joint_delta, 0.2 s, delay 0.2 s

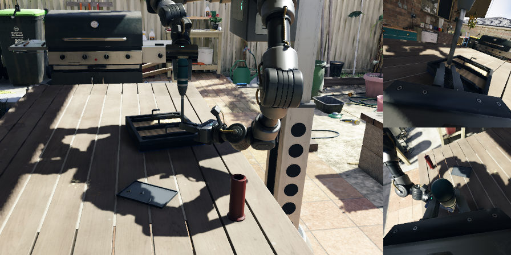R joints 83 -5 -104 105 -28 -23 -84, 353 238 284, 0 76 -65, 100 -1 0, 36. L joints 10 51 -99 98 65 18 -139, 345 243 108, 81 -58 -2, -58 -81 0, 13. Torso joints 847. Base. Camera 407 1458 543, -7 -94 -34, -100 7 2

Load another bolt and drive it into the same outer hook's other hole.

R502501501503499499502490 L494508498504504504499501 B500500500
